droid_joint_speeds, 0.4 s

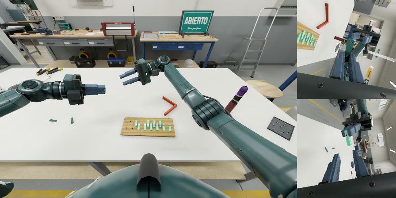R joints 66 -3 -34 46 107 -87 20, 530 116 294, -35 91 -22, -3 22 97, 27. L joints 47 76 -52 111 147 -38 -158, 466 199 285, 37 -90 -25, 13 -21 97, 10. Torso joints 373. Base. Head 0 42. Camera 113 0 548, 74 0 -67, 0 -100 0

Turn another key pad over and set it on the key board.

[-0.03, -0.18, 0.21, -0.11, 0.20, 0.09, -0.20, 0.75, -0.40, -0.43, 0.61, -0.10, 0.08, 0.04, -0.19, 1.00, 0.002, 0.000, 0.000, 0.000, 0.00, 0.00]
